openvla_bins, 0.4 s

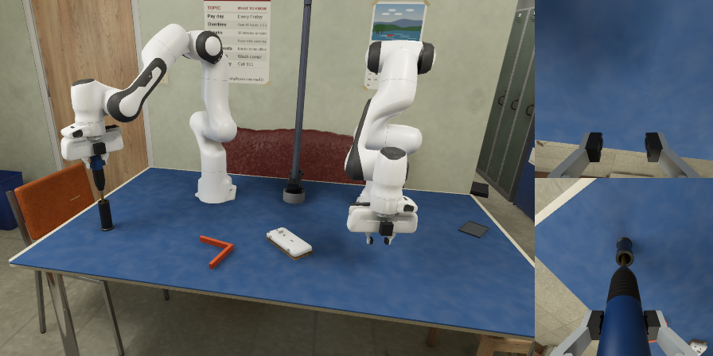R -604 -52 1252, -3 93 37, 64 -27 72, 37. L 341 190 1082, -3 93 36, 100 2 1, 40. Camera 681, 2 -93 -36

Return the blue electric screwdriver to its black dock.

128 156 140 128 128 128 86 128 128 128 128 128 128 127
